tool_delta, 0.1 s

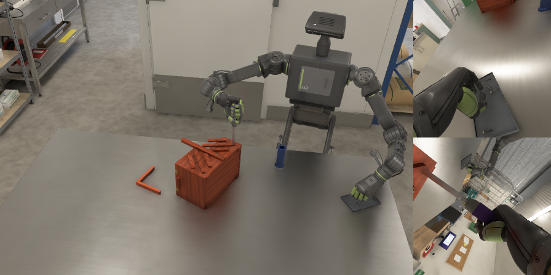R 136 969 1408, 8 13 -99, 99 10 10, 0, tips 35 64 103, 20 37 69, 6 35 69, -9 32 64, -21 38 55. L 691 1307 1312, -4 99 9, 92 0 40, 0, tips 17 -36 107, 19 -58 107, 6 -44 74, -10 -40 66, -21 -39 60. Base. Camera 2090, 1 60 80, 100 -1 0

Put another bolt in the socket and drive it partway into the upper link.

R505501501500501500500t499503499i501508489m500508490r499511488l501500501 L500500500500500500499t500500500i500500500m500500500r500500500l500500500 B500500500
